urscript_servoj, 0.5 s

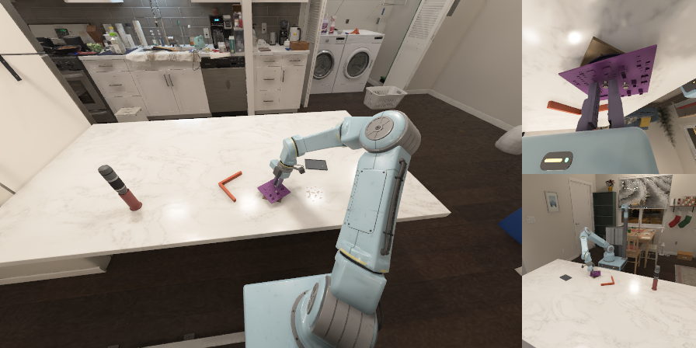R joints 36 49 51 104 -39 58 -106, 544 37 805, -13 29 -95, -92 -39 0, 13. Torso joints 407. Base. Camera 21 175 1398, 71 -8 -70, -12 -99 0
servoj([0.6228, 0.8498, 0.8892, 1.8171, -0.6879, 1.0086, -1.8477])
rq_move(208)
set_torso([0.407])
set_base([0.000, 0.000, 0.0000])

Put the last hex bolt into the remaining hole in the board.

servoj([0.6343, 0.8193, 0.9093, 1.8099, -0.6758, 1.0478, -1.8668])
